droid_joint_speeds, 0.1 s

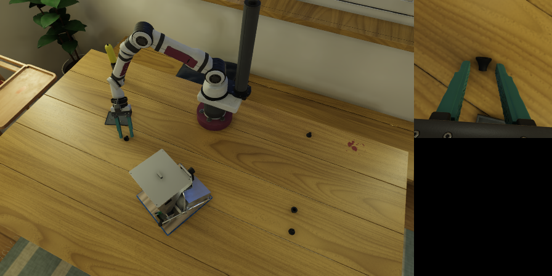R joints 68 52 99 34 53 29, 272 -319 17, 46 28 -84, 50 -87 -1, 38. Camera 768 315 1054, -51 -23 -83, -41 91 -1

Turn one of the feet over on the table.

[-0.09, -0.09, 0.09, -0.04, -0.21, 0.20, 0.53]
